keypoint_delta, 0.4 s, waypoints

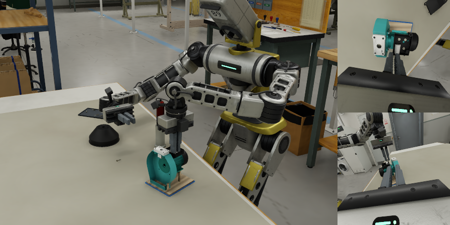R -137 551 1264, 54 -3 -84, -84 0 -54, 10. L 25 579 1105, 0 100 0, 79 0 61, 6. Base. Camera 724, 0 38 93, 100 -1 0

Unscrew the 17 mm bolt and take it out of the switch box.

R500500500500499500500499500 L501499500482500505517500495 B500500500
